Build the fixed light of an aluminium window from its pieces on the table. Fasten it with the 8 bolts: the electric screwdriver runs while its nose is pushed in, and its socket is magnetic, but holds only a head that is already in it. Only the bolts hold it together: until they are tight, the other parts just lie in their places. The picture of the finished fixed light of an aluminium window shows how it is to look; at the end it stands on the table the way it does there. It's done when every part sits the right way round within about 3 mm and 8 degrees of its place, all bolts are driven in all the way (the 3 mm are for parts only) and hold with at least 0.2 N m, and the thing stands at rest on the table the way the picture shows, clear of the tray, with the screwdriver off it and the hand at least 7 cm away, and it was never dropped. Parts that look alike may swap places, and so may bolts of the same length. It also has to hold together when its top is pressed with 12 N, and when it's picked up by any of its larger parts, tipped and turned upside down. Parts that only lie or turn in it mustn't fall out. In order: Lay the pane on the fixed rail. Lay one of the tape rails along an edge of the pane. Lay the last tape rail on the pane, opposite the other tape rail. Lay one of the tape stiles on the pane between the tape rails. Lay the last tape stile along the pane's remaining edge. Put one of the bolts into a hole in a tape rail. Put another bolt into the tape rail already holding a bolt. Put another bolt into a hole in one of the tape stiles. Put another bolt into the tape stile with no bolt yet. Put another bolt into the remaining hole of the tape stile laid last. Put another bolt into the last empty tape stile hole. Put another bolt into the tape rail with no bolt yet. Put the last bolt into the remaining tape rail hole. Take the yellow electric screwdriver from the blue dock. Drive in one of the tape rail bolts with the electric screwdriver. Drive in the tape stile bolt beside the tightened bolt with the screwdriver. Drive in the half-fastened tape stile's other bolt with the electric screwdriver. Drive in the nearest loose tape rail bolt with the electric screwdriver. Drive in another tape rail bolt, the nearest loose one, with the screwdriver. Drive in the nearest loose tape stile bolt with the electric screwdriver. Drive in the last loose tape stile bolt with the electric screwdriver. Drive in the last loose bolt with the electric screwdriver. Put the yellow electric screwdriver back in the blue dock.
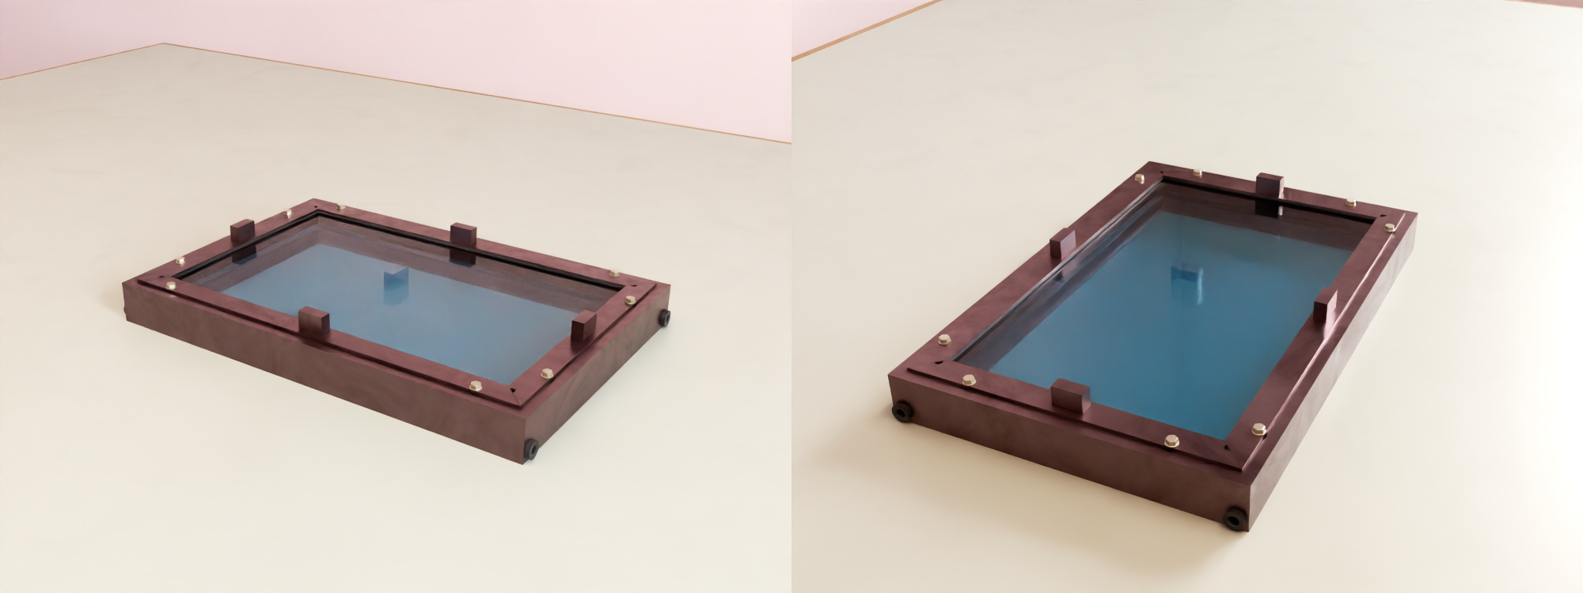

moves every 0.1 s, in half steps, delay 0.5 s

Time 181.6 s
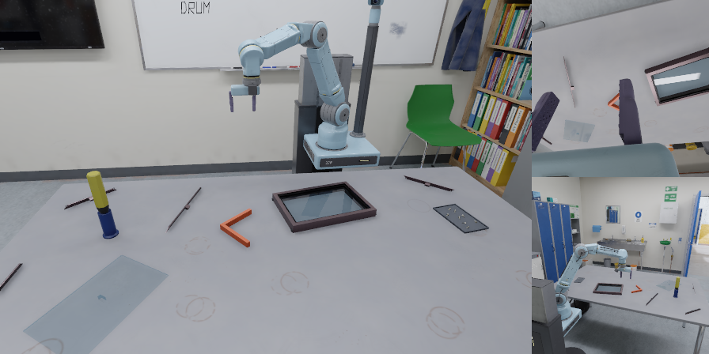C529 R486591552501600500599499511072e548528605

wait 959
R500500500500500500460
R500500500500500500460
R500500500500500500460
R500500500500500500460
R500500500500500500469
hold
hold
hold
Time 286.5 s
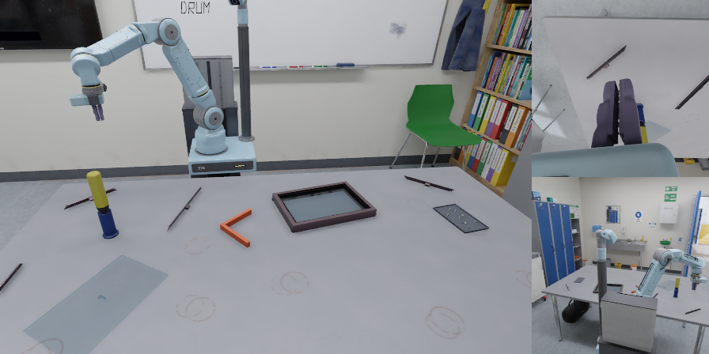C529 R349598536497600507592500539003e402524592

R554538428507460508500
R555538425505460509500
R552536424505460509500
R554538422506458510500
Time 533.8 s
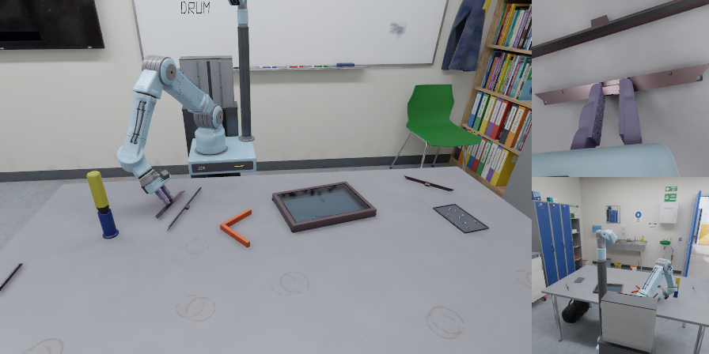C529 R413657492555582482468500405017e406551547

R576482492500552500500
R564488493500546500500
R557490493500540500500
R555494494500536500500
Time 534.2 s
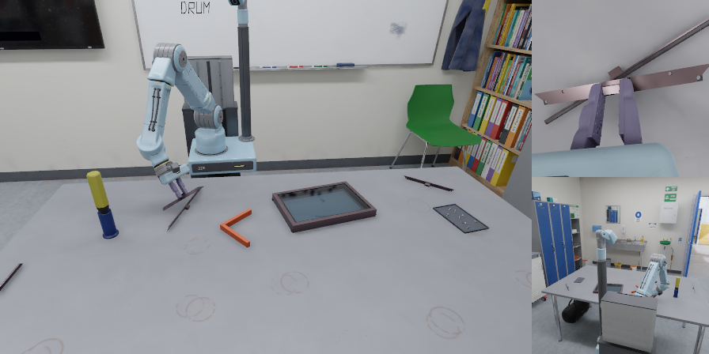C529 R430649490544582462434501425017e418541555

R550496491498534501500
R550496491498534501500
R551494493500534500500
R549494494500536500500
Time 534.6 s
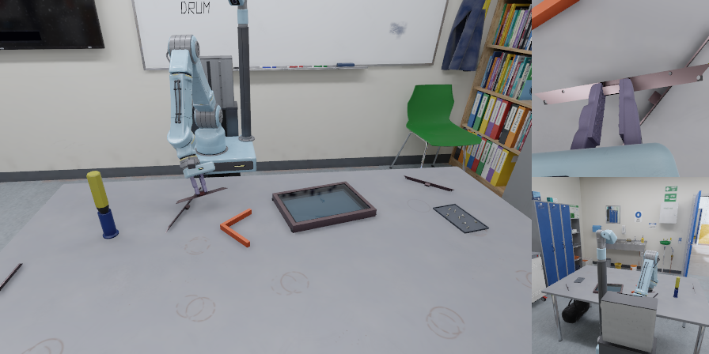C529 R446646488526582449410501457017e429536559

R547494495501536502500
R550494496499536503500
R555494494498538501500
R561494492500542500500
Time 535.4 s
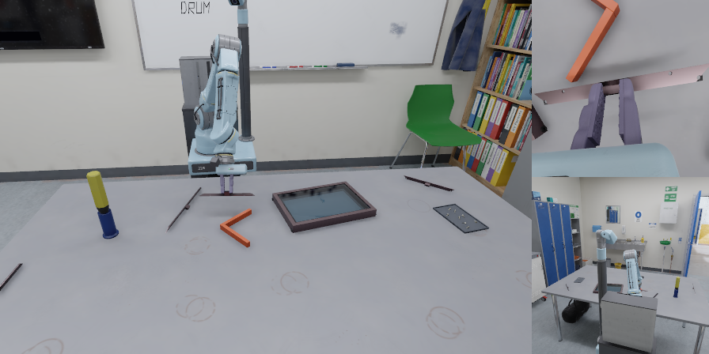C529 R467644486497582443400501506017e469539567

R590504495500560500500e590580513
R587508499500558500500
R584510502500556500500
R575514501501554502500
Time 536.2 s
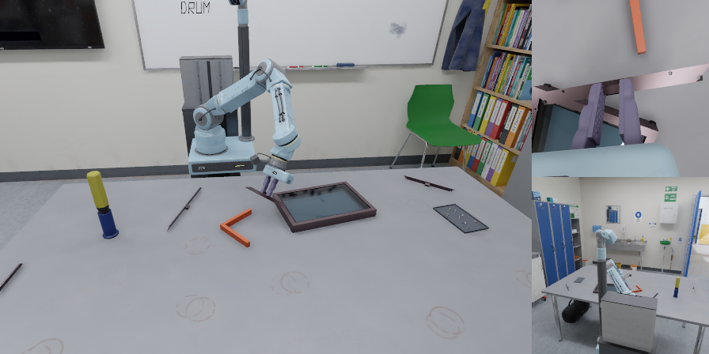C529 R504645484455582465440501580017e506566574

R513506501
R503500501500502500500
R500498500
hold
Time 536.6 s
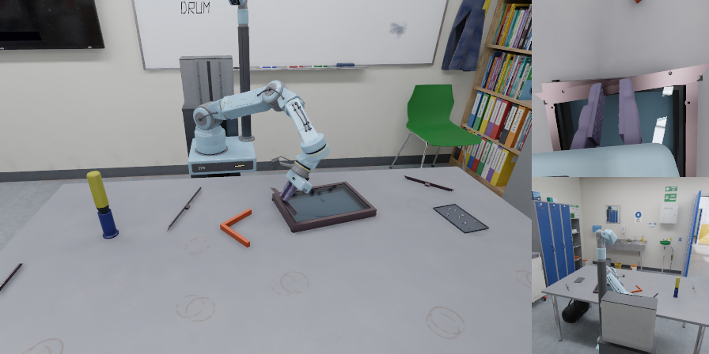C529 R517649484446582481468500595017e511585566

hold
hold
hold
hold
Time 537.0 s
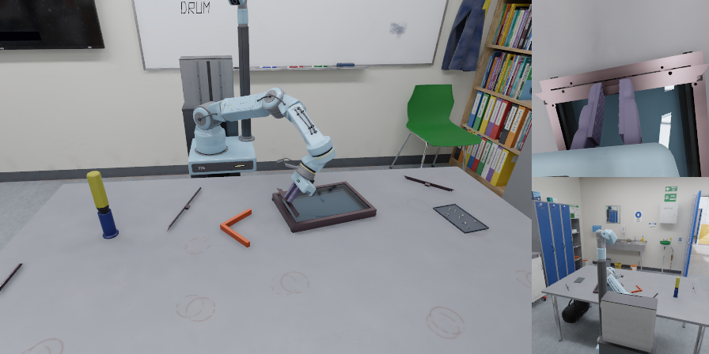C529 R517649484445582483470500595017e511587564

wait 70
R497506499
R492516497
R492522497
R495520498
R497516499
R497510499
R499506498
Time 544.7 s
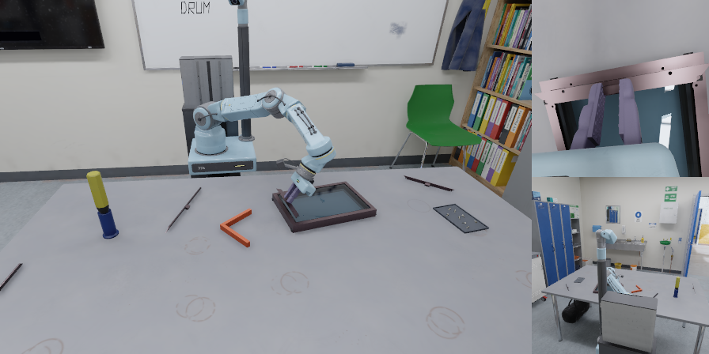C529 R516651484445582483470500595017e511588564

hold
R500504500
hold
hold
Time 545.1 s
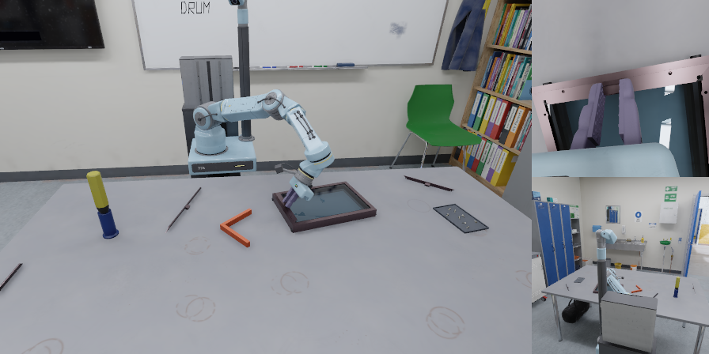C529 R516654484445582483470500595017e511589564

hold
hold
hold
hold
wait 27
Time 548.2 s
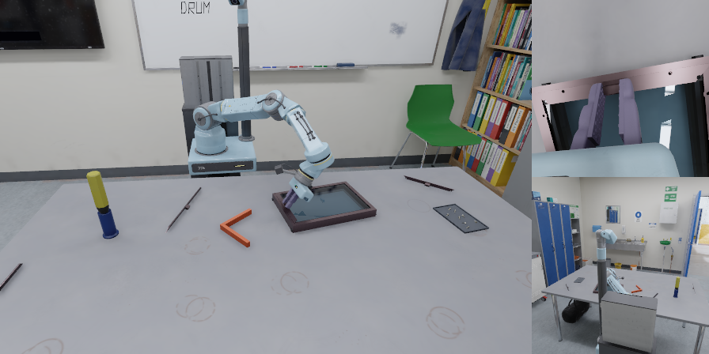C529 R516654483445582483470500595017e511590563

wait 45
R503504497
hold
R504502500
R503502503
R501502504
R500502504
R497502503
R496502501
R496502500
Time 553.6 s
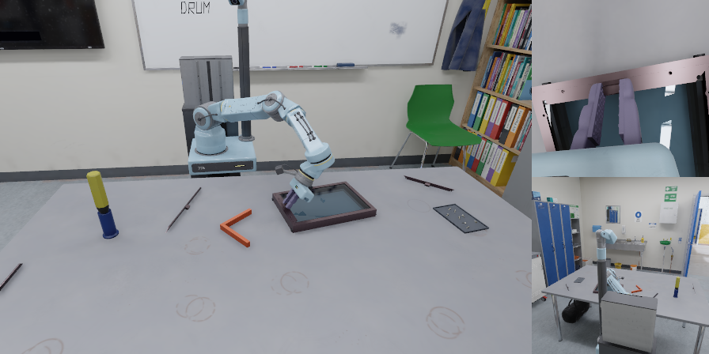C529 R516654483445582483470500595017e511590563

hold
R495502498
R497502497
R498502494
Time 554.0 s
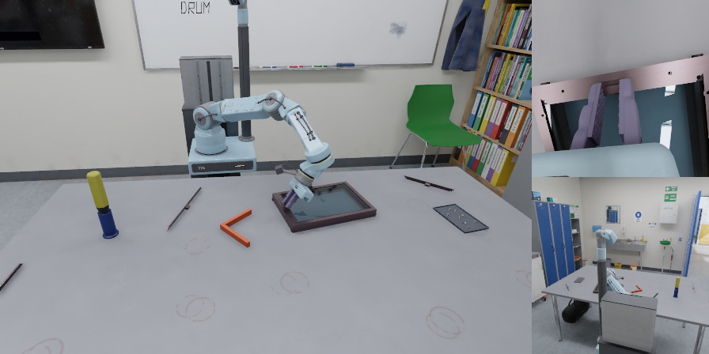C529 R516654484445582483470500595017e511589564

R500502496
hold
R500500500
R498500501
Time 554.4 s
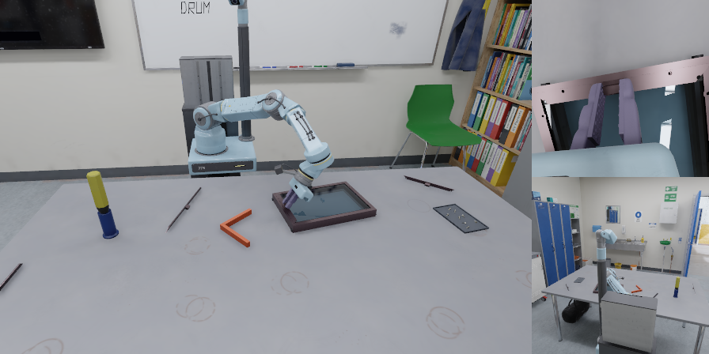C529 R516654484446582483470500595017e511589564

hold
hold
hold
hold
hold
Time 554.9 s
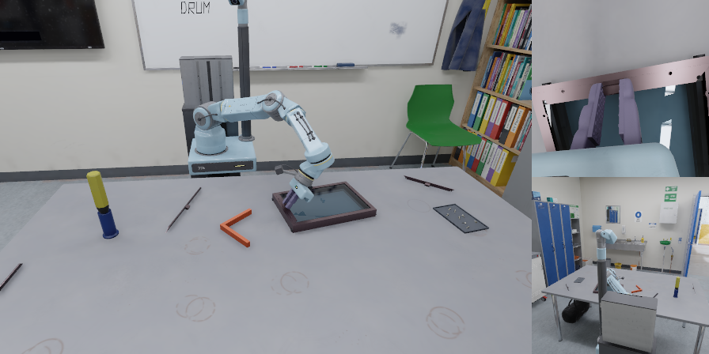C529 R516654483445582483470500595017e511590563

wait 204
R498500501500502500515
R498500501500502500509
hold
hold
hold
R501500502
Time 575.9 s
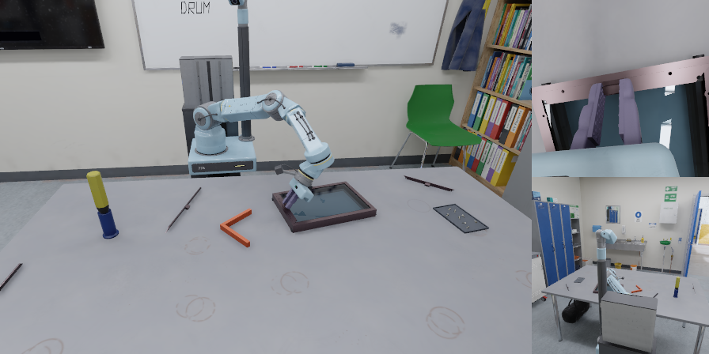C529 R516654483445582483471500596027e511589563

R501498504
R501492504
R500488500
R500488500
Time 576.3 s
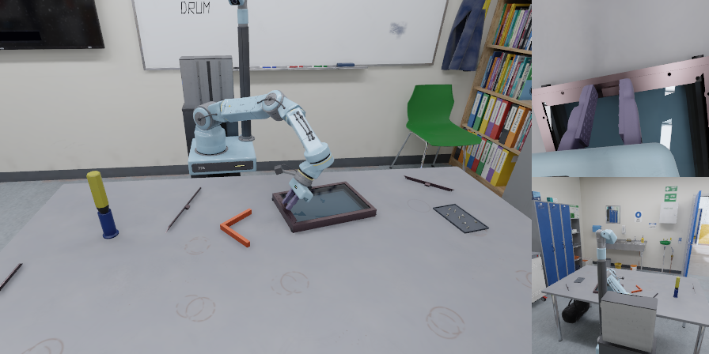C529 R516654483445582483471500596026e511590563

R500488500
R500490500
R500490500500500500503
R500484500500500500503
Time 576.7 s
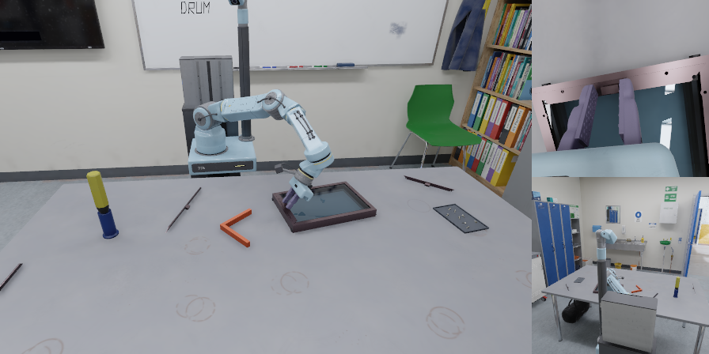C529 R516653484445582483471500596026e511588564

R501478502500500500503e503494507
R500478500500500500495
R500484500
R499488498
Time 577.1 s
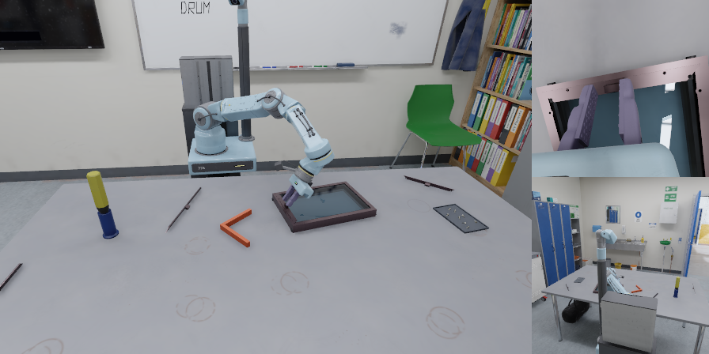C529 R516651484445582483471500596026e511587564

hold
R500500500
hold
hold
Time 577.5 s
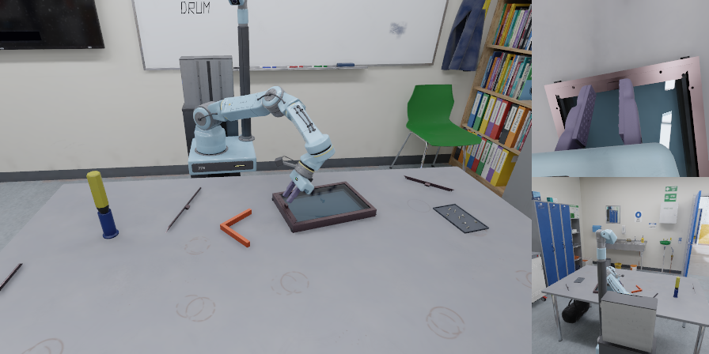C529 R516646484445582483471500596024e511586565

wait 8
B500501500
B500506500
B501514500
B501524500
B501534500
B501542499
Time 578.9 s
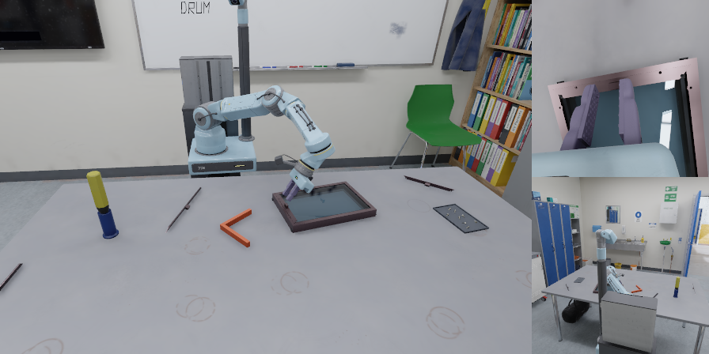C529 R516646484445582483471500596024e511585565

B501550499
B502556499
B502561500
B502563500
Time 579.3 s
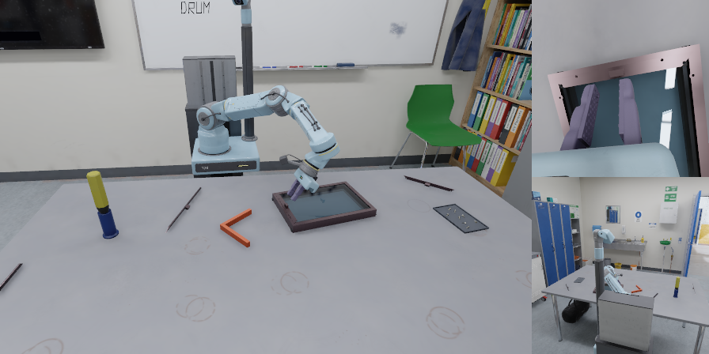C529 R525645485445582483471500596024e520585565

B502565499
B501565499
B502564499
B502563500
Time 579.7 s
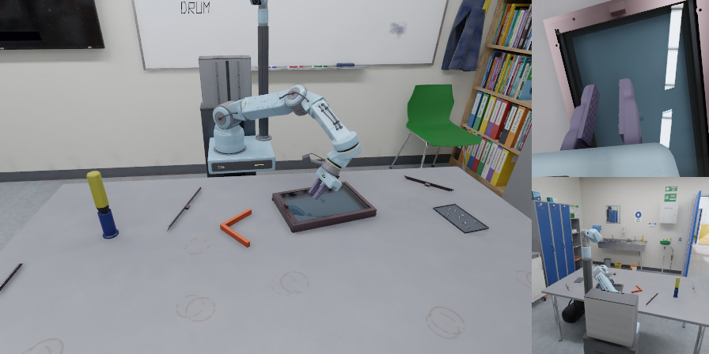C529 R549646487445582483471500596024e544585568

B501559499
B501552499
B501546500
B501538500
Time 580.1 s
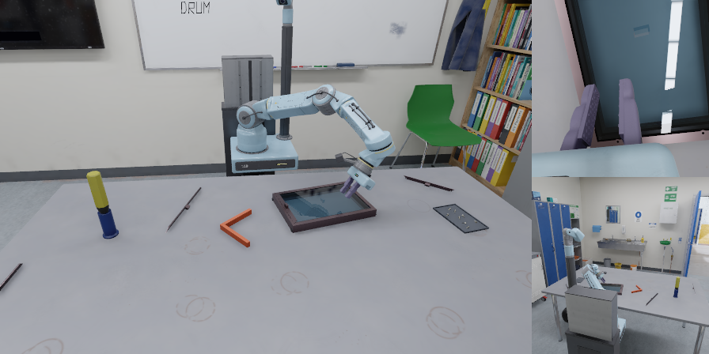C529 R573645489445582483471500596024e572585570

B501530500
B501520500
B500510500
hold
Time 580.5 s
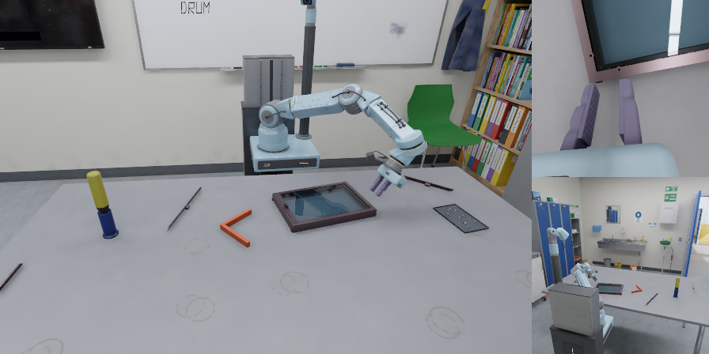C529 R598646491445582484471500596024e595585572

hold
hold
hold
hold
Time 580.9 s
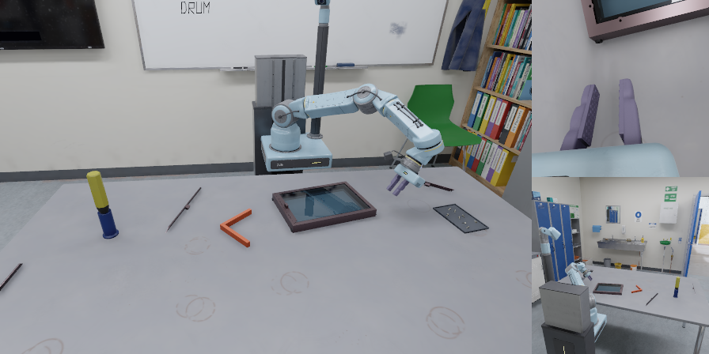C529 R610646492445582484471500596024e605585573

hold
hold
hold
hold
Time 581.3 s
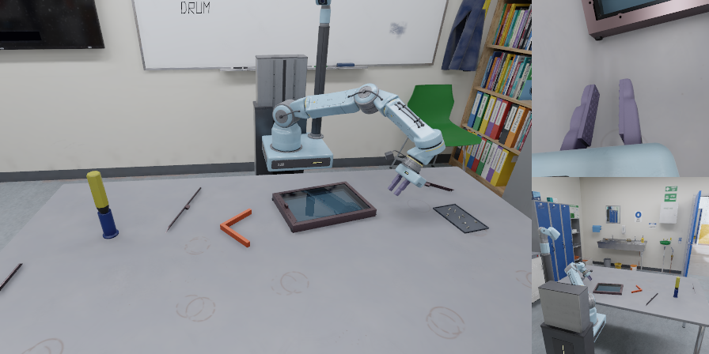C529 R609646492445582484471500596024e605585573

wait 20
R506502504499502498500
R518504512499508492500
R537506524498516484500
R558508533498524477500
R574512542498530473500
R580512546497532469500
R581510548498534468500
R579510549502536471500
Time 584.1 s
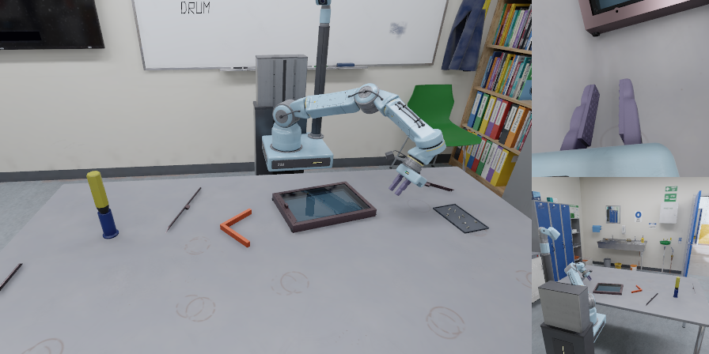C529 R612646494448584485476502597024e605585574

R583512549504538471500e511508513
R586512550505540470500
R586512550508540471500
R583514549511538472500
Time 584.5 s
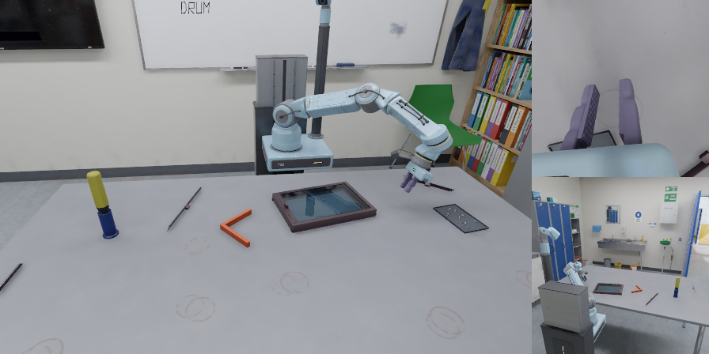C529 R630649505467594494502507600024e607584576

R580514546511538474500
R578512547512536476500
R567510540512532480500
R550506530509524486500e510514509
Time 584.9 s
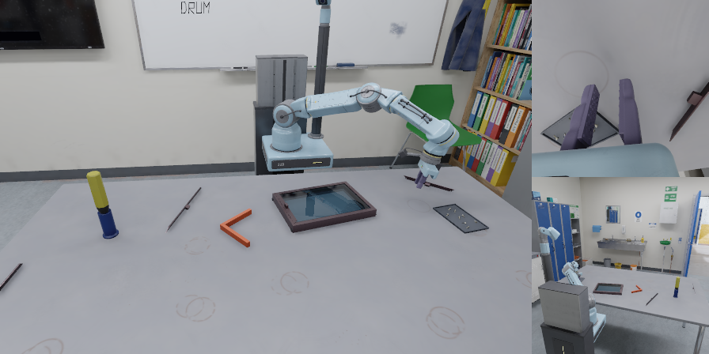C529 R647651514485599504529501596024e609586578

R531504518507514491500
R514502509
hold
hold
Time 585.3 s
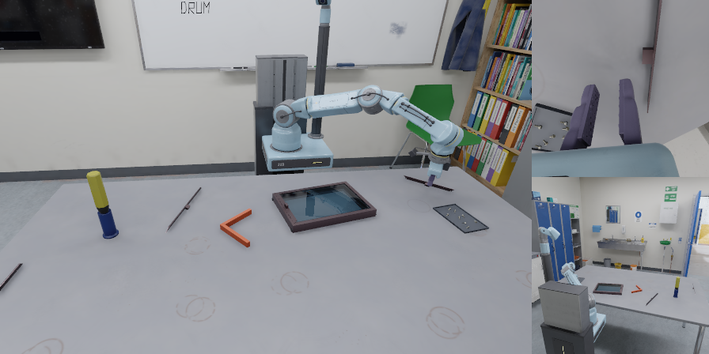C529 R666654526508599515555484582024e611589580

hold
hold
hold
hold
